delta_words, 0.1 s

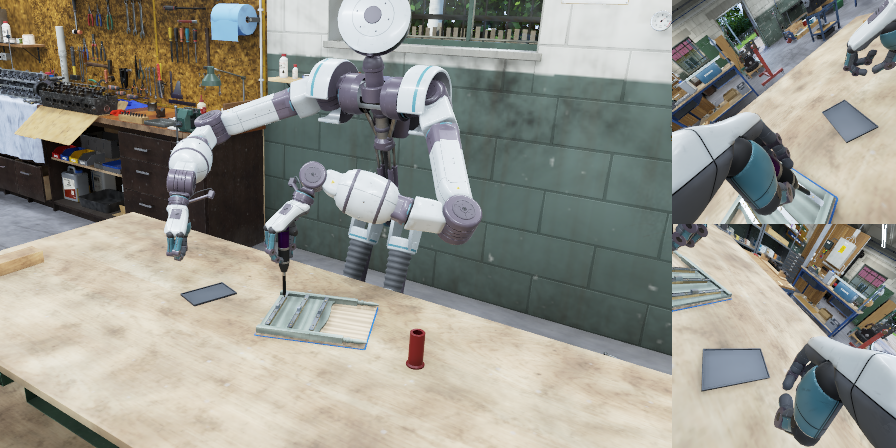R -480 754 1787, -1 100 0, -7 0 -100, 0, tips 24 44 133, 27 73 135, 8 54 93. L -144 683 1664, 3 100 4, 72 -5 69, 22, tips 19 -31 152, 33 -70 154, 6 -76 153. Base. Camera 1608, 1 33 94, 100 -3 0

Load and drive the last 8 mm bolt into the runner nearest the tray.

R right 0 open 1t500501500i500500500m500500499 L right 1 up 1 tipaway 0 close 15t504466488i498513495m501523488 B500500500
